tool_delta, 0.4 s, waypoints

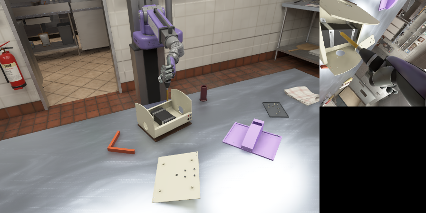R -44 454 980, -86 15 -49, 51 25 -82, 0, tips 37 65 102, 19 31 75, 5 29 74, -8 26 68, -20 29 65. Base. Camera 711, -3 53 84, 100 6 0

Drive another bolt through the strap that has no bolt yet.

R551513508500501500500t496510494i501500477m500500499r500502487l504501496 B500500500
